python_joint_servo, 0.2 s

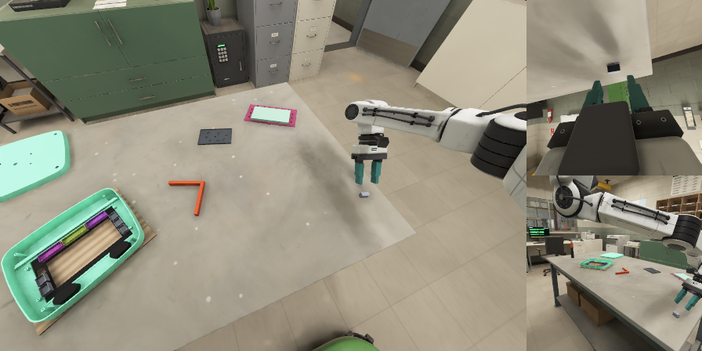R joints 57 77 -112 64 106 -106 25, 702 -283 819, -68 20 -71, -28 -96 -1, 46. Torso joints 438. Base. Head -20 56. Camera 509 171 1347, 52 -19 -83, -34 -94 0
arm.servo_j([1.002, 1.337, -1.951, 1.123, 1.848, -1.844, 0.432])
arm.gripper.move(0.046)
torso.move(0.438)
base.move(0.000, 0.000, 0.000)
head.move(-0.347, 0.979)

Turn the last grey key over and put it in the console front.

arm.servo_j([1.006, 1.331, -1.954, 1.127, 1.843, -1.839, 0.432])
arm.gripper.move(0.037)
